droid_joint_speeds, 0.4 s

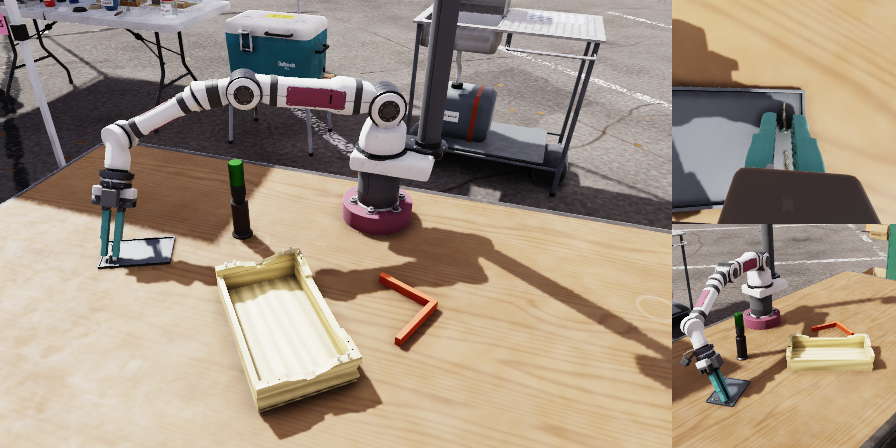R joints 65 77 39 14 68 -122, 353 -504 21, 48 3 -87, 33 -93 15, 12. Camera 1044 201 688, -79 -23 -56, -29 96 2

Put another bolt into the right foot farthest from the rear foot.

[0.00, 0.02, -0.01, 0.01, -0.01, 0.00, 0.85]
